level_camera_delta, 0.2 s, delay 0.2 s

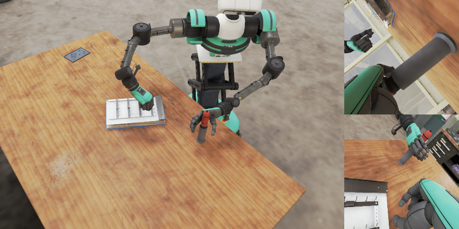R -75 994 948, 0 100 0, 91 0 -41, 9, tips 15 30 124, 15 64 125, 7 43 74, -10 40 66, -21 39 60. L 205 988 802, -29 11 -95, 94 -14 -30, 80, tips 15 1 124, 21 -94 125, 4 -94 126, -13 -95 122, -28 -96 107. Base. Camera 1115, 4 74 67, 100 -6 0

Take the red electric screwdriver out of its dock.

R500500500500500500501t500500500i500500500m500500500r500500500l500499499 L500500496500500500499t500499500i500502500m500500499r500500500l500499500
